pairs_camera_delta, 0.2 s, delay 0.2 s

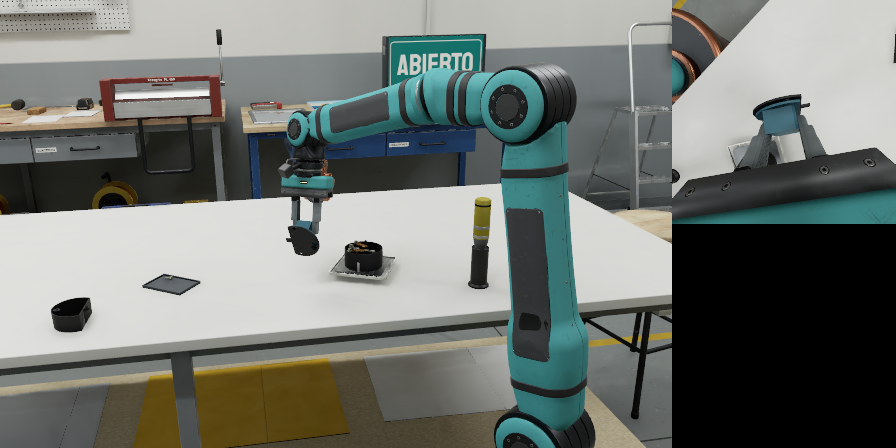R -70 10 1432, -5 99 12, -95 -8 31, 36. Camera 607, -2 -95 -32

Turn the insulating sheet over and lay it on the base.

position x=+42 y=-15 z=+18 rotation rx=+19.5 ry=+0.9 rz=-6.7 grip=-10
